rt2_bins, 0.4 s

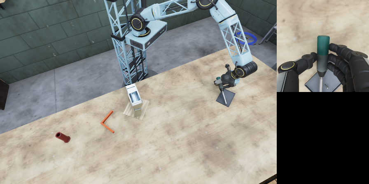R 805 38 66, -23 25 -94, 73 68 0, 25, tips 0 -26 175, 30 23 178, 0 23 178, -30 23 178. Base. Camera 770 -830 970, -42 39 -82, 78 62 -10

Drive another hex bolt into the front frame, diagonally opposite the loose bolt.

0 117 113 129 129 127 160 237 128 128 128 128 128 128 128 128 128 128 128 128 128 128 128
